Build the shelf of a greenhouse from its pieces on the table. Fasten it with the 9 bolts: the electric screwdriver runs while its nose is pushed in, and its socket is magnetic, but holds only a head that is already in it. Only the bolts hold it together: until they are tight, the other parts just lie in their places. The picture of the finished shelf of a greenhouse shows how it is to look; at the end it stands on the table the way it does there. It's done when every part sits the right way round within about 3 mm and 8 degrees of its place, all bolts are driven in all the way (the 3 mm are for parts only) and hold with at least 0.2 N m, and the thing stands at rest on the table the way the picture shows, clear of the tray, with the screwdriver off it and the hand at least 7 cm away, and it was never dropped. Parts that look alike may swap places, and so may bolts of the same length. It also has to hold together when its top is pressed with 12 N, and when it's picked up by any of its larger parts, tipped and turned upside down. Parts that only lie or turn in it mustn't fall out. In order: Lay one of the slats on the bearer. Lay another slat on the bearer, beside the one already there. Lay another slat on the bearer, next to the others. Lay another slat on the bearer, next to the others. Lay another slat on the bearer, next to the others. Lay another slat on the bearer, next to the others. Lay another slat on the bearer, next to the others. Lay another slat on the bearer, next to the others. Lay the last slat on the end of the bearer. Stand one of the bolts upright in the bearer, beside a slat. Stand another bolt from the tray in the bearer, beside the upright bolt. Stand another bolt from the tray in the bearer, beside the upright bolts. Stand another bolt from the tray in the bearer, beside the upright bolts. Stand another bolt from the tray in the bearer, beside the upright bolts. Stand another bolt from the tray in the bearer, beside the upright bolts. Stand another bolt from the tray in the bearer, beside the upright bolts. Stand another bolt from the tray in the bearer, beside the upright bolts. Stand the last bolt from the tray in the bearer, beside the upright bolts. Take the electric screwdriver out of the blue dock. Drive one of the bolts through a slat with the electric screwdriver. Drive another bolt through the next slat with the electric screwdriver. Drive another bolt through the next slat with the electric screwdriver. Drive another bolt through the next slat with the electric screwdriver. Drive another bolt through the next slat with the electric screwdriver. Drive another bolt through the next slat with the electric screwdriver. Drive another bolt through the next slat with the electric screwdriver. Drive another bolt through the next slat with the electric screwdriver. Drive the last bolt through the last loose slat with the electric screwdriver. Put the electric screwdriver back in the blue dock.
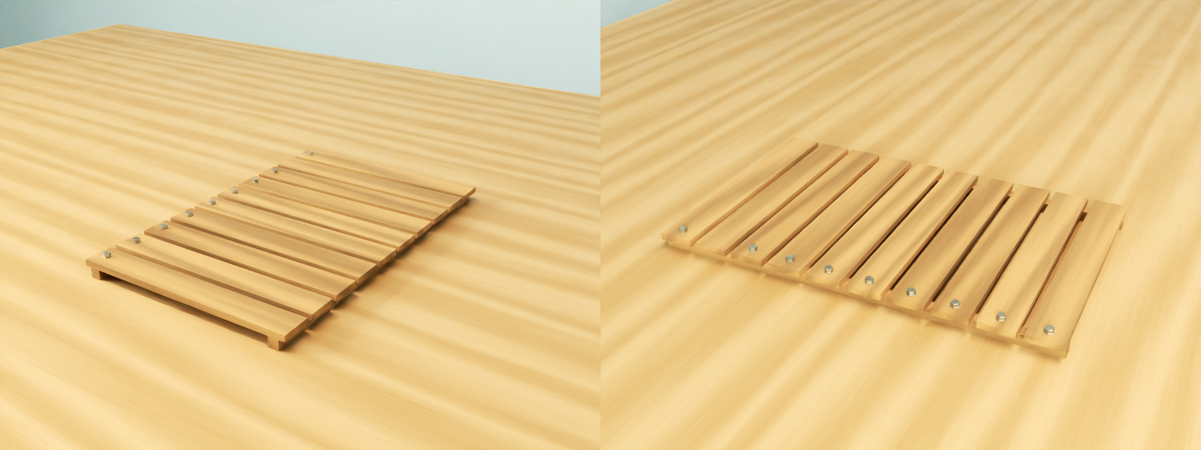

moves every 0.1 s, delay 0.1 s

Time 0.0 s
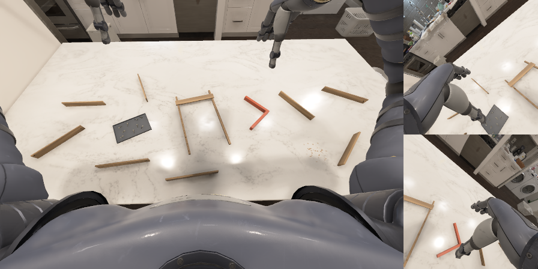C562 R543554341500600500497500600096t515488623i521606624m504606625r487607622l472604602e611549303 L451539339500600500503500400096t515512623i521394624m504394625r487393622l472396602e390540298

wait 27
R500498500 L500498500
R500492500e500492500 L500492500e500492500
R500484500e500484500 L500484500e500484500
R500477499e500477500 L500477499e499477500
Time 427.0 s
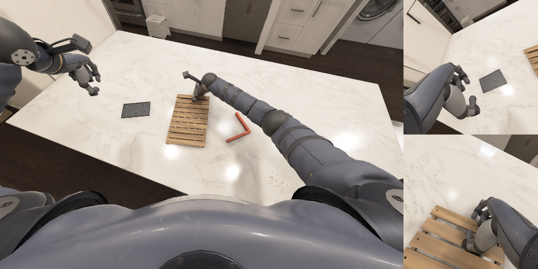C562 R488648386461592491508514599017t517524606i517569608m506544570r490541562l478539556e563596309 L415583336500600500524500403018t517476606i517430608m506456574r490460566l478461559e368570262

R497498498496500500500m500499504r500500502
R497499498m500500502r500500502l500500502
Rm500500501l500500502
R500500498r500499502l500500502
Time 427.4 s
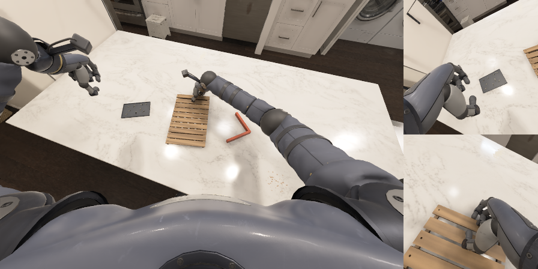C562 R487648386461591487508517598017t517524606i517569608m506544574r490541564l478539558e561595310 L415583336500600500524500403018t517476606i517430608m506456574r490460566l478461559e369570262

hold
hold
R500501499
hold
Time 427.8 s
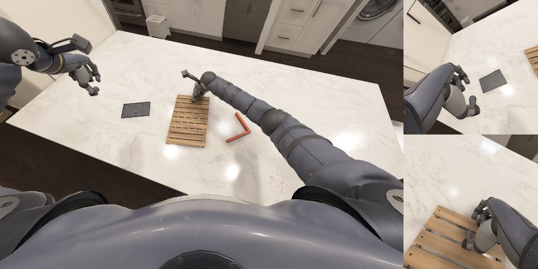C562 R487648385461591487508517598017t517524606i517569608m506544574r490540566l478539559e562596309 L415583336500600500524500403018t517476606i517430608m506456574r490460566l478461559e368570262

R501499500
R501498501
R501495502
R502492501503500500500
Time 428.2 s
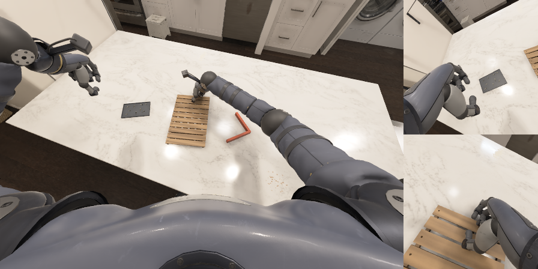C562 R488648385461591487508517598017t517524606i517569608m506544574r490540566l478539559e562595309 L415583336500600500524500403018t517476606i517430608m506456574r490460566l478461559e368570262

R503490500504500500500
R502494499503500500500
hold
hold
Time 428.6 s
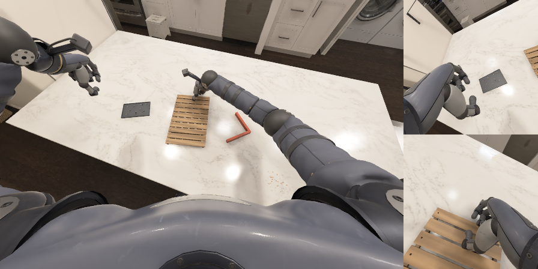C562 R488645386461592491508513599017t517524606i517569608m506544574r490540566l478539559e564595309 L415582336500600500524500403018t517476606i517430608m506456574r490460566l478461559e368570262

hold
hold
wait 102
R500498500
R500493500
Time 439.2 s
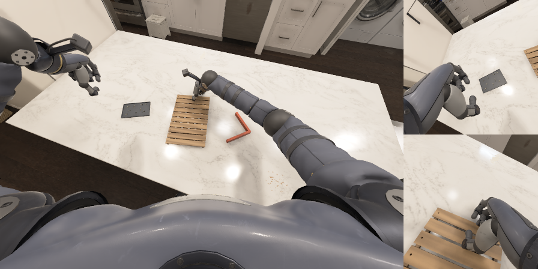C562 R488645385461592491508513599017t517524606i517569608m506544574r490540566l478539559e564596309 L415583336500600500524500403018t517476606i517430608m506456574r490460566l478461559e368570262

R500487500e503493504
R500482500
R500482500
R500485500
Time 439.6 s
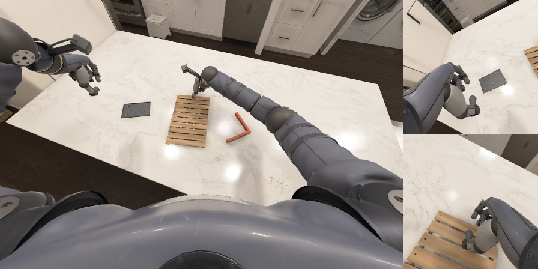C562 R488639385461592491508513599017t517524606i517569608m506544574r490540566l478539559e565594310 L415583336500600500524500403018t517476606i517430608m506456574r490460566l478461559e368570262

R500490500
R500495500
hold
hold
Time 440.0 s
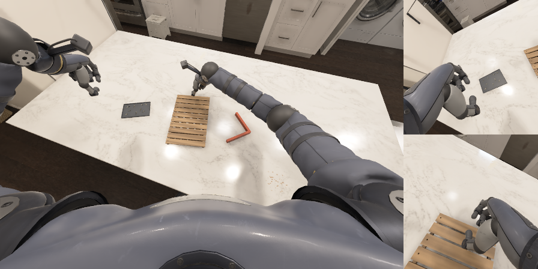C562 R488636386461592491508513599017t517524606i517569608m506544574r490540566l478539559e566592311 L415583336500600500524500403018t517476606i517430608m506456574r490460566l478461559e368570261

hold
B500500502
R495500499500499500500 L496500497500499500500 B500500513
R483500498500497500500 L488500490500497500500 B500500530
R467499496500494500500 L477500482500495500500 B500500548
R459499495500493499500 L472500477500493500500 B500500559
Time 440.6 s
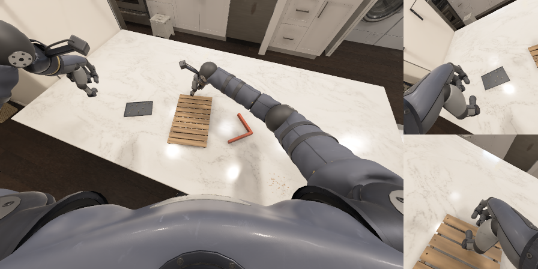C562 R485636385461592490506513599017t517524606i517569608m506544574r490540566l478539559e562592311 L413583334500600500526500403018t517476606i517430608m506456574r490460566l478461559e366568258

R463499494500494499500 L475499479500494499500 B500500564
R478499496501496500500 L485499486500496499500 B500500561
R496500499501499500500 L498499496500499500500 B500500553
R513500502500502500500 L510499506500502501500e502513512 B500500538
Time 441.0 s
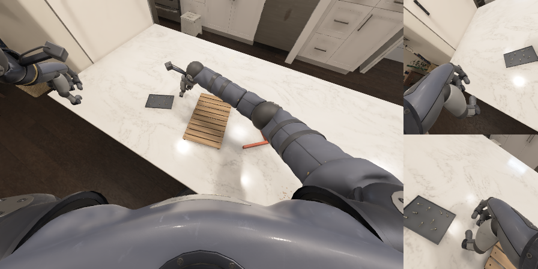C562 R472636383463592487498513599017t517524606i517569608m506544574r490540566l478539559e553590313 L404583327501600500533500406018t517476606i517430608m506456574r490460566l478461559e363552242

R527501505500505500500e522502500 L518500516500504500500e506534533 B500500520
R535501506500506501500 L523501521500505500500 B505500512
R528502504499505501500 L519500516500505501500 B515500521
R502498502500500501500 L503499503500501501500 B527501539
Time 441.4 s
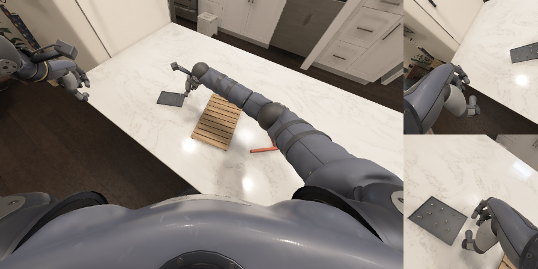C562 R481636385462592490503513599017t517524606i517569608m506544574r490540566l479539559e560591313 L410583332501600500529500404018t517476606i517430608m506456574r490460566l478461559e365563253

R476501498500496500500 L484502490500496500500 B536502553
R466501496500494499500 L477502484500495499500 B539502557
R478500497 L484501488500497499500 B536502552
R500499499500500500500 L500499497 B527501539
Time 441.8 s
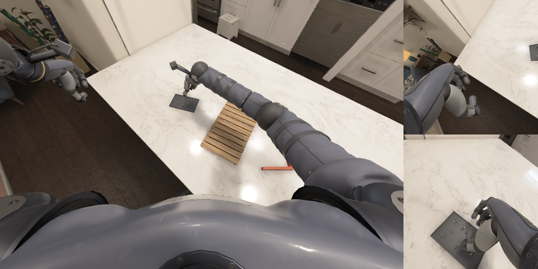C562 R475636384462592488500513599017t517524606i517569608m506544574r490540566l479539559e556591312 L407583329500600500531500405018t517476606i517430608m506456574r490460566l478461559e364558246

R520498501500503500500 L515497507500502500500 B515500521
R535499503500506500500 L524498516500506501500
R536499503500506501500e528502497 L524499518500507501500
R526499502500505501500 L518499513500505500500
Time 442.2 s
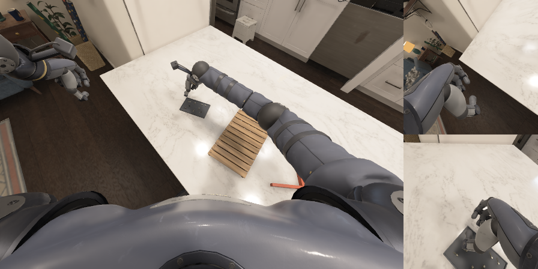C562 R481635384462592489503513599017t517524606i517569608m506544574r490540566l479539559e560591312 L410583331500600500528500404018t517476606i517430608m506456574r490460566l478461559e365563252

R513500501 L510500507500502500500
R505501500 L504501504e505509509
R502500500
hold
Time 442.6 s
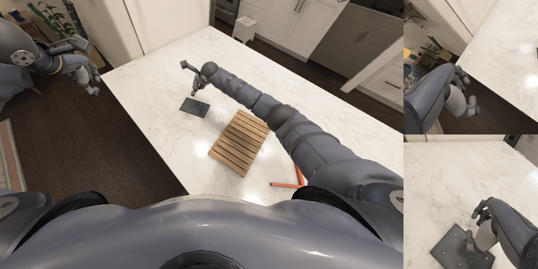C562 R488636386461592491508513599017t517524606i517569608m506544574r490540566l479539559e566592311 L415583336500600500524500403018t517476606i517430608m506456574r490460566l478461559e368570261

hold
hold
hold
R500500500
hold
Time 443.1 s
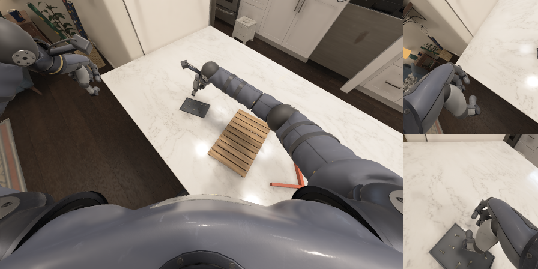C562 R488636386461592491508513599017t517524606i517569608m506544574r490540566l479539559e566592311 L415583336500600500524500403018t517476606i517430608m506456574r490460566l478461559e368570262

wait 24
R500500500500499500500
R501500498501496499500
R503501496501491498500t501504500i501496500
R505502492502483497500t501505500i501495500
R506502489503475496500i501495500
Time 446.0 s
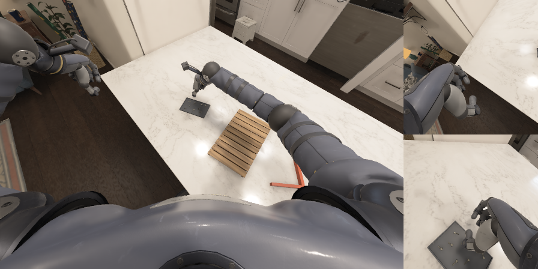C562 R489636384464593488498512599014t517526606i517567608m506544574r490540566l479539559e567592311 L415583336500600500524500403018t517476606i517430608m506456574r490460566l478461559e369570262

R508503486505466495500i500495500
R509504484506460495500t500501500i500496500
R510505483507459496500t500502500
R510506483508460497500t499503500
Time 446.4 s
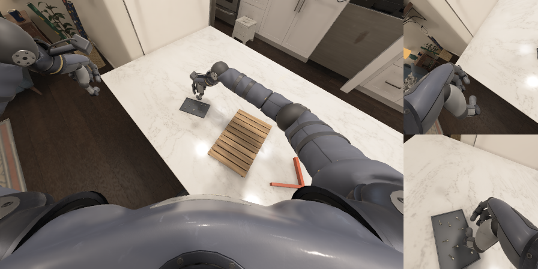C562 R493638377481596481444506583008t518530606i518561608m506544574r490540566l479539559e574590311 L415583336500600500524500403018t517476606i517430608m506456574r490460566l478461559e368570262

R509509484508464498500t499500499i500498499
R507512487507470499500t500502498i501496498m500500499r500500499l500500499
R505513491504479499500t501504498i501495498m500500497r500500497l501500497
R503513494502487500500i501496498m500500497
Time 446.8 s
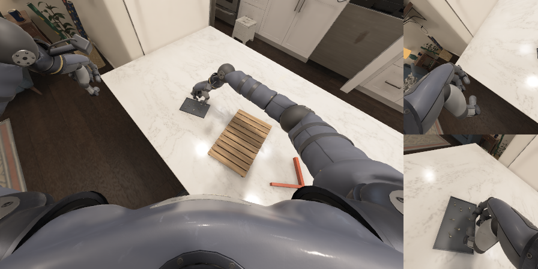C562 R497642372491598484416501554004t517532605i519559607m506544573r490540565l479539559e576591310 L415583336500600500524500403018t517476606i517430608m506456574r490460566l478461559e368570262

R501510498501494500500t500500501i499503501m500500502r500500501l500500501
R501507499m500500502
R501503500i499504502m500500502
R501502500500500500500t500499501m500500501l500500501
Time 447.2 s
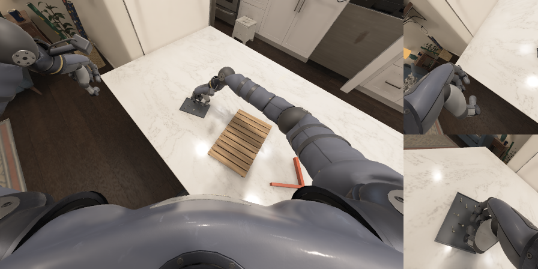C562 R497646371492598485412500547004t518533606i518560607m506543573r490540566l479539559e575593309 L415583336500600500524500403018t517476606i517430608m506456574r490460566l478461559e368570262

hold
hold
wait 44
R499501498
R497504494
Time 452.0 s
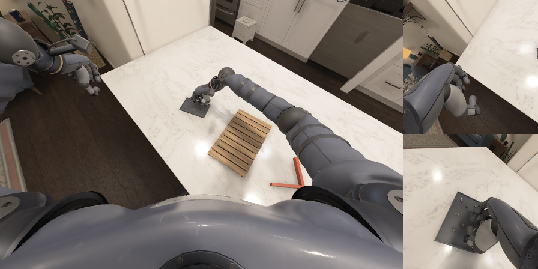C562 R497646371492598485412500547004t518533606i518561608m507543574r490540566l479539559e575593309 L415583336500600500524500403018t517476606i517430608m506456574r490460566l478461559e368570262

R496508491e503502498
R496511490
R497511492500499500500
R498510495
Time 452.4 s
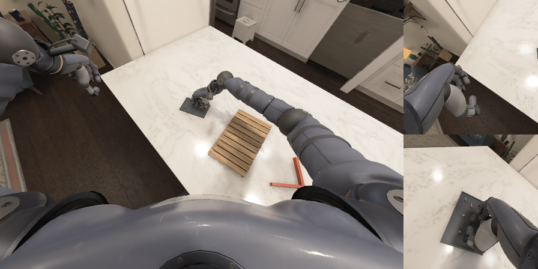C562 R496650367492598484412500547004t518533606i518561608m507543574r490540566l479539559e575594308 L415583336500600500524500403018t517476606i517430608m506456574r490460566l478461559e368570262

R499506499
R500503500
hold
hold
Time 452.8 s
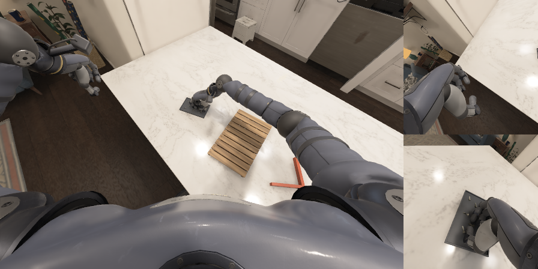C562 R495652367492598485411500546004t518533606i518560608m507543574r490540566l479539559e575595308 L415583336500600500524500403018t517476606i517430608m506456574r490460566l478461559e368570262

hold
Rt499503500i500498500
Rt500502499i500498499
Rt500504498i501496498m500500497r500500498l500500498
Rt501505498i501495498r500500497l501500497
Rm500500497
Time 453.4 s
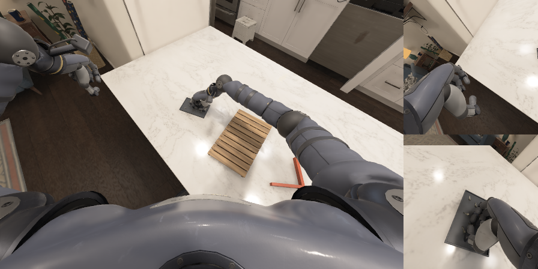C562 R495652367492598484411500546000t518536604i519557606m507543573r490540565l479539558e575595308 L415583336500600500524500403018t517476606i517430608m506456574r490460566l478461559e369570262

Rt500503499m500500497r500500497l501501497
Rt500502500i500498500m500500497r500500497
Rt500502500i500498500m500500497l500500498
Rt500503500i500497500m500500497r500500497l500500498
